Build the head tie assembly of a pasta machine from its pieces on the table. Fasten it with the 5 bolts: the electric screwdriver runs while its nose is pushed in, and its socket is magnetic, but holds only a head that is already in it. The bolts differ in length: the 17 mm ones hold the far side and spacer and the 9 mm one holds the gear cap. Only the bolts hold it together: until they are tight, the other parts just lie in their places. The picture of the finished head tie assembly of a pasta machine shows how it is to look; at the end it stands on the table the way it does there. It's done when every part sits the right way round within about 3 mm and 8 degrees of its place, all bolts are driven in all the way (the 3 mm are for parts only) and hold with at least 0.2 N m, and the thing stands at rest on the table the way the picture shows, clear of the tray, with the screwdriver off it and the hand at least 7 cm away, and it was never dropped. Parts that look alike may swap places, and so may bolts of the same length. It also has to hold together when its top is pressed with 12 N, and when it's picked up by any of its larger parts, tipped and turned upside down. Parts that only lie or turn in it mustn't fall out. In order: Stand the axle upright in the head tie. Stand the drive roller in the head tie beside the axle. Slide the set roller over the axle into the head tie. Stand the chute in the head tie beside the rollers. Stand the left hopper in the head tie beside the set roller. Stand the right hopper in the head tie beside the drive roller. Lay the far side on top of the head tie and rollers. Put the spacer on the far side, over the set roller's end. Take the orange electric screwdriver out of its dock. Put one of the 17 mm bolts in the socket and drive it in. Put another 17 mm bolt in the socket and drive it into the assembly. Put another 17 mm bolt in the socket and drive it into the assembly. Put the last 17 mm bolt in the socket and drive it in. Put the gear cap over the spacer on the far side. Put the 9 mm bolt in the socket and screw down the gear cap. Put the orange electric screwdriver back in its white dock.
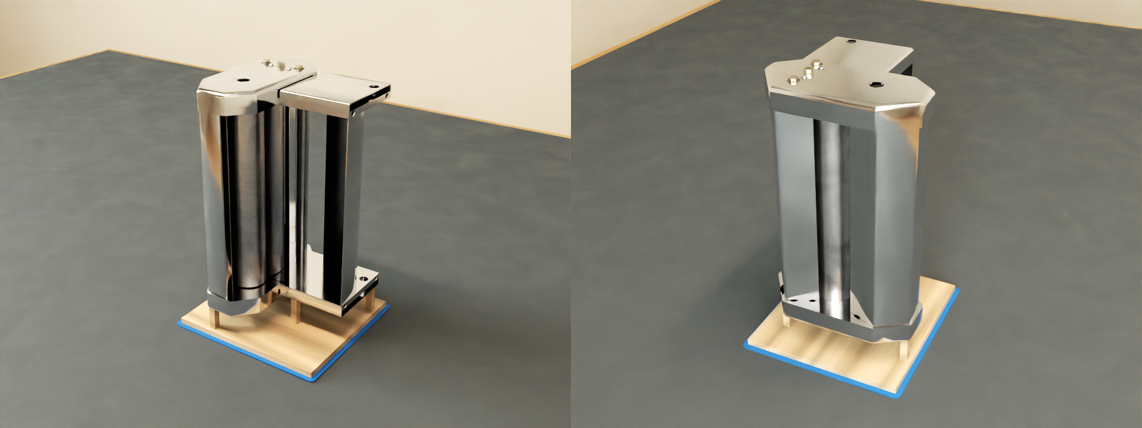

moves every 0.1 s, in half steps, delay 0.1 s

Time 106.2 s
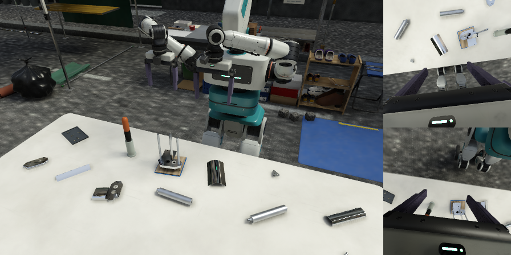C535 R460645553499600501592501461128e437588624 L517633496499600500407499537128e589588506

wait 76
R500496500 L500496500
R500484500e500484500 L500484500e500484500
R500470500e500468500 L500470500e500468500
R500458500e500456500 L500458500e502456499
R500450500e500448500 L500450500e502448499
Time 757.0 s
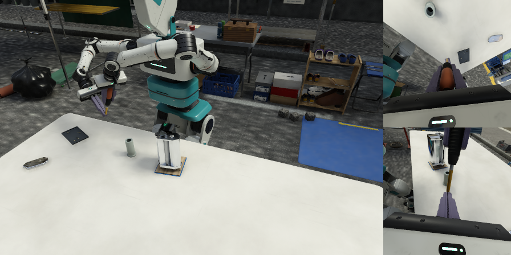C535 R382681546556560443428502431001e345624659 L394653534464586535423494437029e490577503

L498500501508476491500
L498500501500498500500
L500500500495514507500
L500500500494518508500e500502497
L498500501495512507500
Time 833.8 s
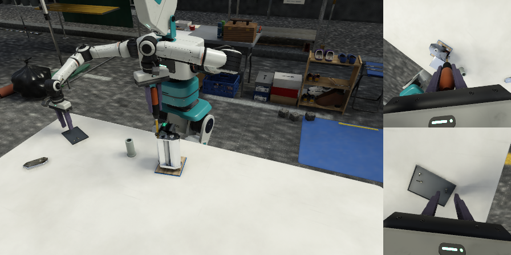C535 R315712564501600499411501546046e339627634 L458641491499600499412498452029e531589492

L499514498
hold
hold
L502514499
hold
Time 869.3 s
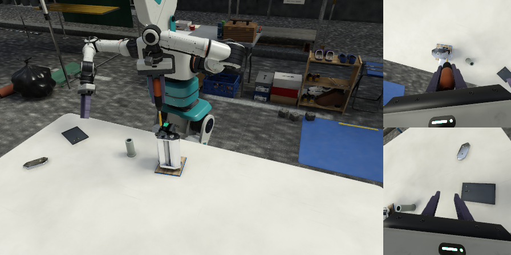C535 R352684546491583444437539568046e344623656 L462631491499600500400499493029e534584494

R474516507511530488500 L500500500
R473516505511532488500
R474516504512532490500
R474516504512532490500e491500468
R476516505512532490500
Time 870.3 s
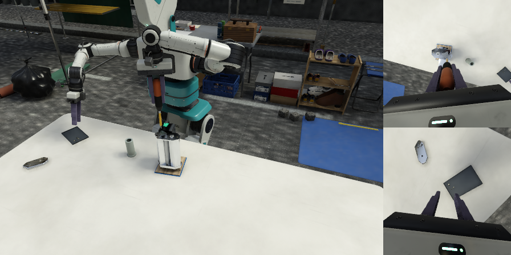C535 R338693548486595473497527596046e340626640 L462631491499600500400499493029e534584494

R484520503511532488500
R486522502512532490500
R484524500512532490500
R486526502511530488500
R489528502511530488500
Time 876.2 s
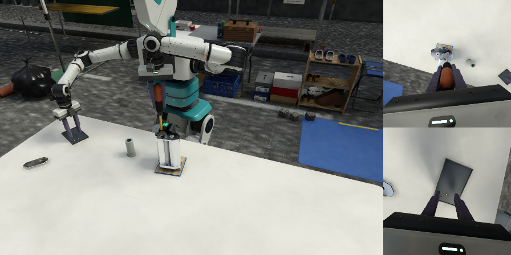C535 R332711550499600499556501583046e340632623 L462637492499600500400499491029e535587494

hold
hold
L499506498
L500506500
hold
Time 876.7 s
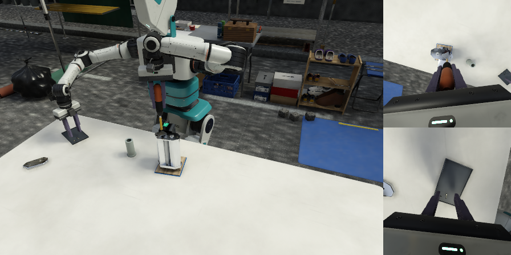C535 R332711550499600499556501583046e340632623 L462637492499600500400499491029e535587494

L501506502
hold
L500508497
hold
L500508497
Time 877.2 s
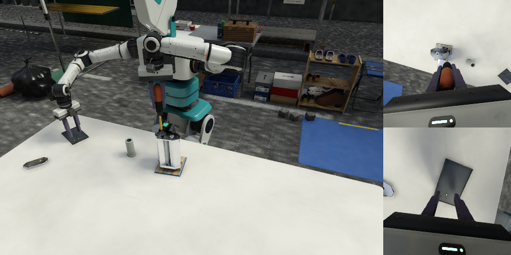C535 R332711550499600499556501583046e340632623 L462637492499600500400499491029e535587494

L502508496
hold
hold
L503508497
hold
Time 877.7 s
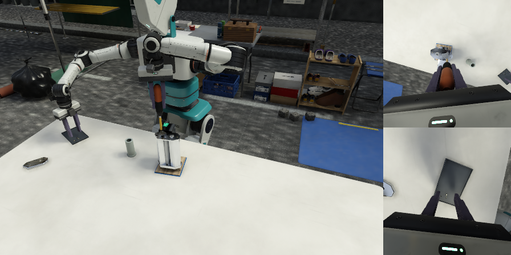C535 R332711550499600499556501583046e340632623 L462638492499600500400499491029e535587494

L503508500
hold
L502508499
hold
hold
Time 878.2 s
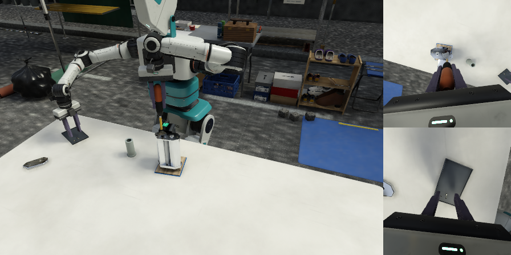C535 R332711550499600499556501583046e340632623 L462638492499600500400499491029e536587494

L500510497
hold
hold
hold
hold
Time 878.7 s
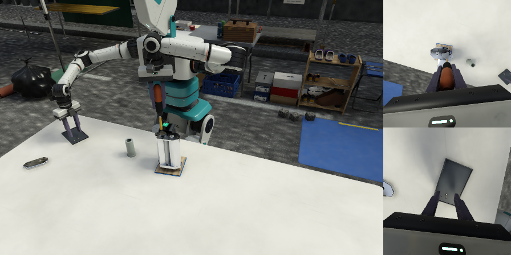C535 R332711550499600499556501583046e340632623 L462638492499600500400499491029e535587494

hold
hold
hold
hold
hold
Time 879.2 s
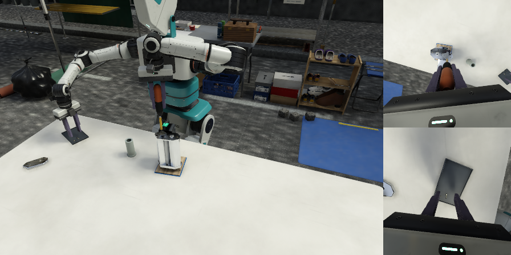C535 R332711550499600499556501583046e340632623 L462638492499600500400499491029e535587494

hold
hold
hold
hold
hold
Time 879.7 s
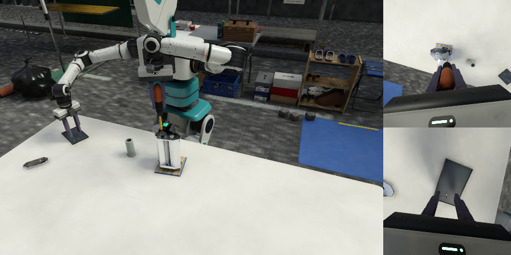C535 R332711550499600499556501583046e340632623 L462638492499600500400499491029e535587494

L503508495
L505510493
hold
L503510497
L504506499
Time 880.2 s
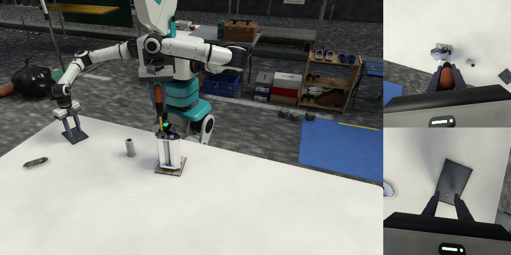C535 R332711550499600499556501583046e340632623 L462638491498600501400498491029e536587493

hold
L501508502
hold
L500508500
hold
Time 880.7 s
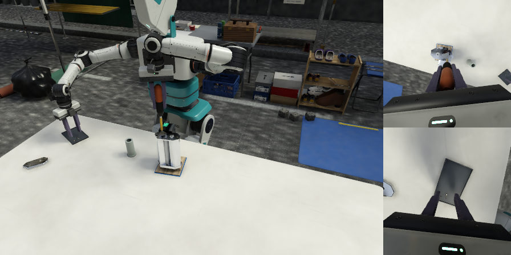C535 R332711550499600499556501583046e340632623 L462638492499600500400499491029e536587494

L499508498
L499506496
hold
hold
L500508497
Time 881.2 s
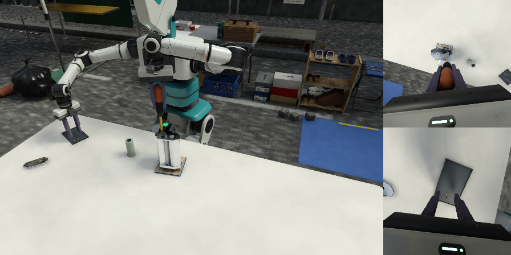C535 R332711550499600499556501583046e340632623 L462638491499600500400499491029e535587493

L502508499
L503508500
L504508502
hold
L501506502
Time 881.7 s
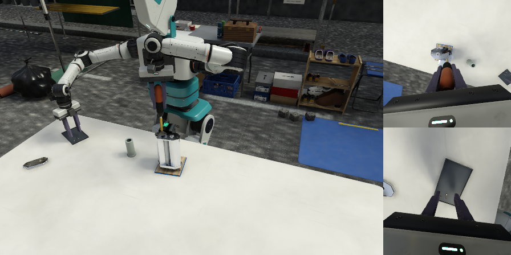C535 R332711550499600499556501583046e340632623 L462638492498600499400498491029e536587494

L497506500
hold
L496506498
L497506497
L500506497
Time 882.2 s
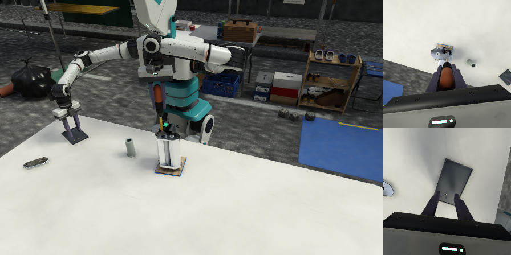C535 R332711550499600499556501583046e340632623 L462638491500600500400500491029e535587493

L503506497
hold
hold
hold
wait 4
L502502499
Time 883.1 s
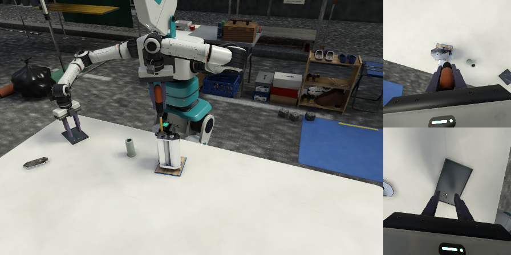C535 R332711550499600499556501583046e340632623 L462638491499600500400499491029e536587493

L502498499
L500496497
hold
L500498500
hold
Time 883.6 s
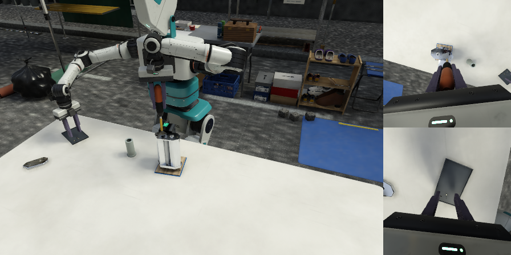C535 R332711550499600499556501583046e340632623 L462638491499600501400499491029e536587493

hold
hold
hold
hold
L500504500
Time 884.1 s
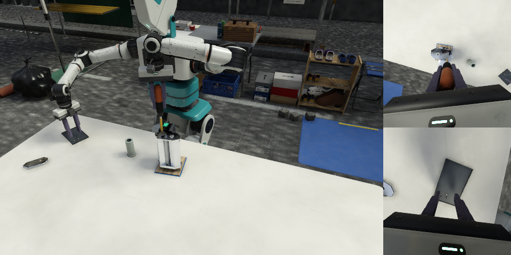C535 R332711550499600499556501583046e340632623 L462638491499600500400499491029e536587493

L500512500
L499514498
hold
hold
hold
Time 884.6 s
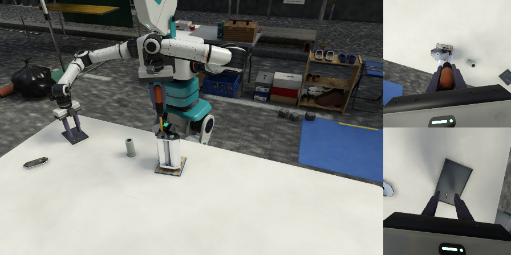C535 R332711550499600499556501583046e340632623 L462639491499600500400499491029e535588493

hold
hold
hold
hold
hold
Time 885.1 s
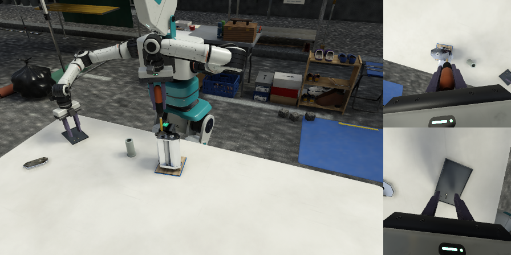C535 R332711550499600499556501583046e340632623 L462639491499600500400499491029e535588493

hold
L502508499
L502510499
hold
hold
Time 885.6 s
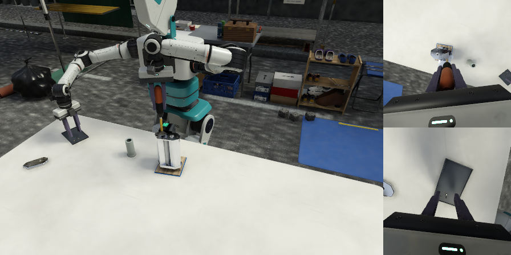C535 R332711550499600499556501583046e340632623 L462639491499600500400499491029e536588493

hold
hold
hold
hold
L499504498
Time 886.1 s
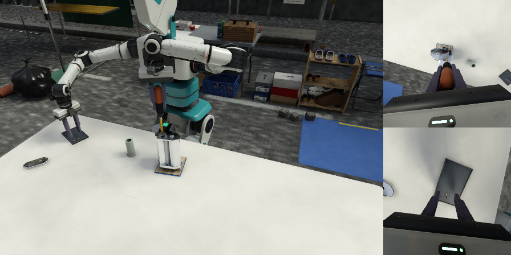C535 R332711550499600499556501583046e340632623 L462639491499600500400499491029e536588493

L499494498
L500492497
hold
L500496500
hold
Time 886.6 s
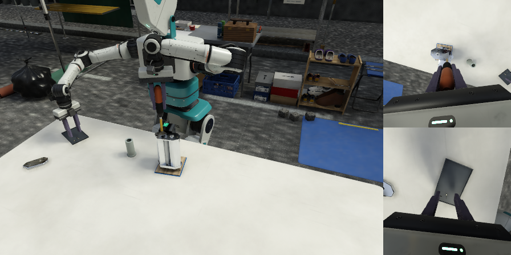C535 R332711550499600500556501583046e340632623 L462639491499600501400499491029e536588493

hold
hold
hold
hold
L499492498
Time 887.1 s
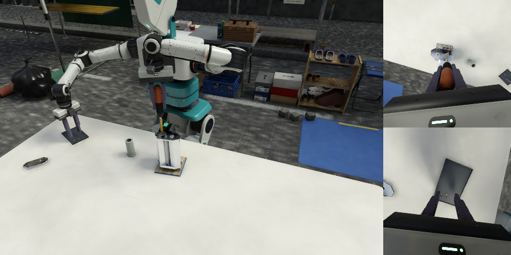C535 R332711550499600499556501583046e340632623 L462639491499600500400499491029e536588493

L497488500500500500500
L498482501
L501480502
L503476500e500486506
L503476500
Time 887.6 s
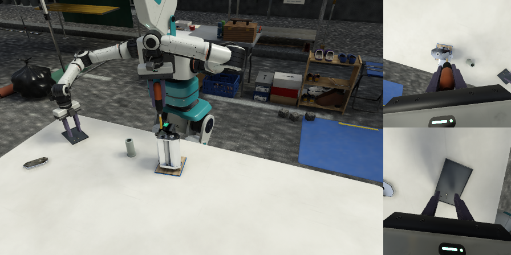C535 R332711550499600499556501583046e340632623 L462635491499600500400499491029e535587494

L501484502
hold
hold
R500500500
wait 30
R500504500500500500496
R500508500
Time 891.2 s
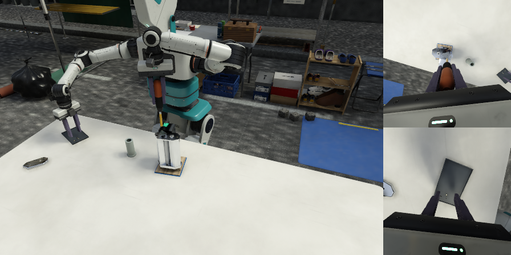C535 R332712550499600499556501583046e340632623 L462632491499600500400499491029e535585494

R500512500
R499514498500498500500
R500514497500498500496
R502512499
R500512500500500500496
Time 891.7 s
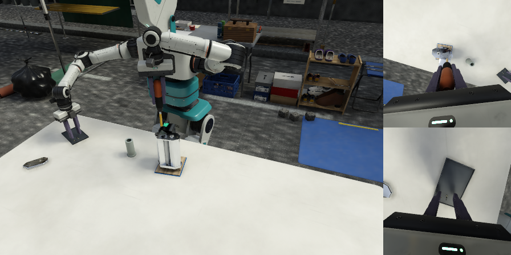C535 R332715550499600500556501583039e340633622 L462632491499600500400499491029e535585494

R500512500
R500512500500500500496
R499510498
R499506498498500501496
R500504500
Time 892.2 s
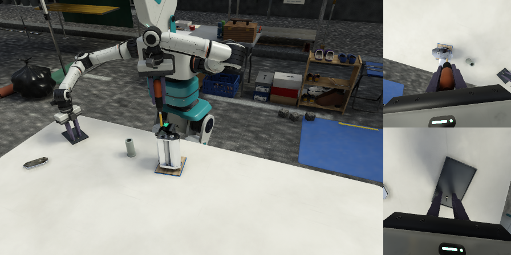C535 R332718549499600500556500583031e340634621 L462632491499600500400499491029e535585494

R500502503500500500496
hold
R500500500500500500496
hold
R500500500500500500496
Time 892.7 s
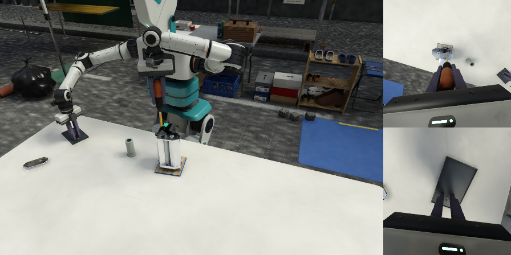C535 R332719550499600499556501583019e340634622 L462632491499600500400499491029e535585494

hold
R500500500500500500496
hold
R500500500500500500497
hold
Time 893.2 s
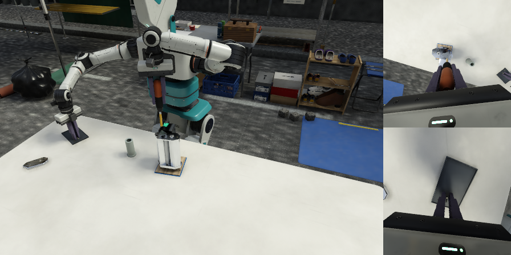C535 R332719549499600500556501583011e340634621 L462632491499600500400499491029e535585494

R500500500500500500497
hold
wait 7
R500498500
R500494500
R500490503
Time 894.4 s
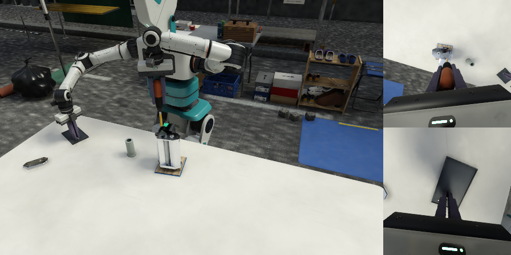C535 R332718549499600500556501583006e340634621 L462632491499600500400499491029e535585494

R498488510
R496490514
R497500508
R500508503
R500510500
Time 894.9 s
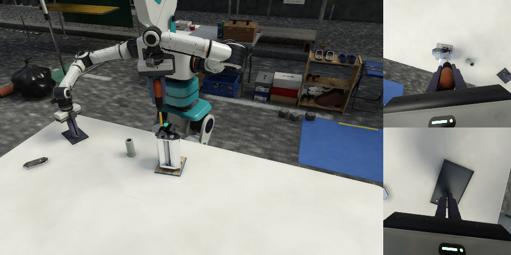C535 R332717551499600499556501583006e340633624 L462632491499600500400499491029e535585494

R500508500500500500506
hold
hold
hold
hold
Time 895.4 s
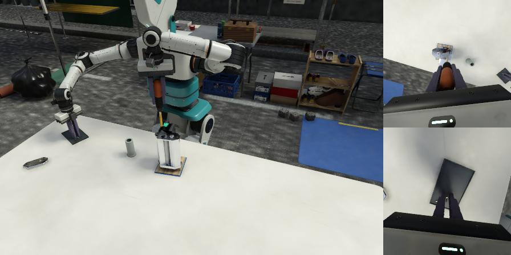C535 R332718551499600499556501583012e340634623 L462632491499600500400499491029e535585494

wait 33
R500500500500500500534
R502484499 L498488501
R503458497 L497474500
R512444490 L498474501
R526450481
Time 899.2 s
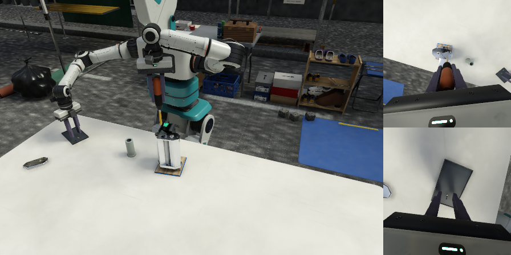C535 R332712551499600499556501583045e340633624 L462629491499600500400499491029e534584495

R524478482
R512516492
R503528500
hold
R500502500 L500498500
